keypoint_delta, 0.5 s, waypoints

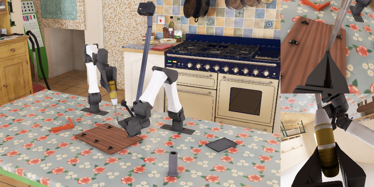R -150 561 1729, 40 35 -85, 91 -8 40, 36. L -118 736 1702, -65 49 58, 65 -4 76, 1. Camera 1600, 0 32 95, 100 1 0

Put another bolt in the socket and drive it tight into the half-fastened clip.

R500501500509498504491500496 L500500500510499512490501488
